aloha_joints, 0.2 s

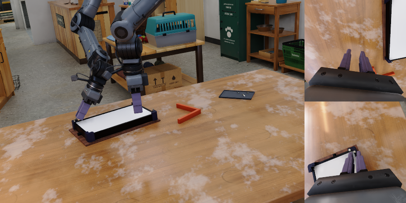R joints 33 12 -93 79 8 -75 -82, 423 3 57, 56 -15 -81, -27 -96 -1, 12. L joints 79 59 -122 112 -53 -19 -71, 336 323 152, -1 0 -100, -49 -87 1, 28. Torso joints 577. Base. Camera 910 1292 583, -51 -78 -35, -81 58 -10
[1.379, 1.038, -2.128, 1.956, -0.924, -0.332, -1.247, 0.29, 0.570, 0.209, -1.627, 1.379, 0.145, -1.311, -1.423, 0.13, 0.577, 0.000, 0.000, 0.000]

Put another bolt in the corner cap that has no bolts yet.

[1.344, 1.060, -2.133, 2.008, -0.931, -0.352, -1.191, 0.26, 0.577, 0.229, -1.610, 1.434, 0.133, -1.346, -1.430, 0.13, 0.577, 0.000, 0.000, 0.000]
